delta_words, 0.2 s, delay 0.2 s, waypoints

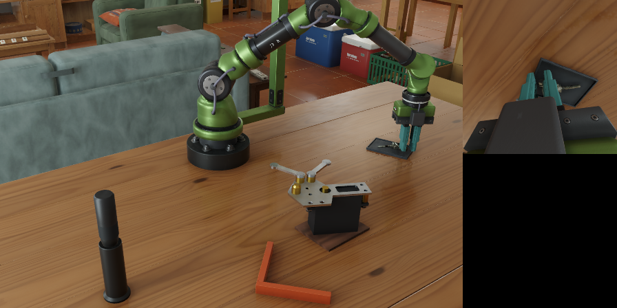R 475 618 1249, 0 100 0, -100 0 2, 15. Camera 647, 0 46 89, 100 0 0

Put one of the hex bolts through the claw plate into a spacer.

R down 10
